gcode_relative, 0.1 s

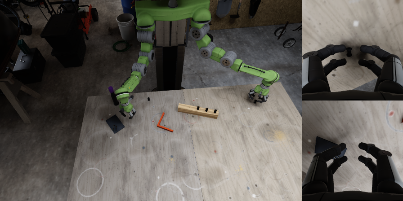R 560 -370 137, 0 -1 -100, 50 87 -1, 28, tips 18 -22 147, 18 22 147, -18 22 147, -18 -22 147. L 452 629 57, 4 -5 -100, -62 -78 2, 28, tips 18 22 131, 18 -22 131, -18 -22 131, -18 22 131. Base. Camera 1278 -159 1286, -59 -3 -81, 4 100 -7

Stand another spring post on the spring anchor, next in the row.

T2 G91 G1 X-0.2 Y1.5 Z-3.4 A0.6 B0.1 C0.0 S28.3
